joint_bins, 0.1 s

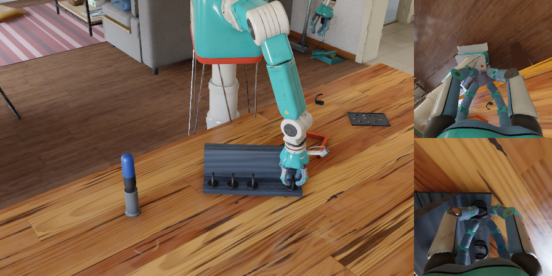R joints 26 108 -97 101 138 -18 102, 146 -623 821, 8 11 -99, -80 -58 -13, 26, tips 0 -20 123, 19 0 123, 0 20 123, -20 0 123. L joints 64 54 -66 77 -85 95 71, 469 320 940, -30 -4 -95, 77 58 -27, 26, tips 0 19 123, 19 0 123, 0 -20 123, -19 0 123. Torso joints 513. Base. Camera -208 -1741 1702, 7 84 -54, 100 -8 0

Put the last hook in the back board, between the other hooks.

128 130 128 129 128 127 128 52 128 128 128 128 128 128 128 128 128 128 128 128 128 128 128 128 128 128 128 52 128 128 128 128 128 128 128 128 128 128 128 128 128 128 128 128
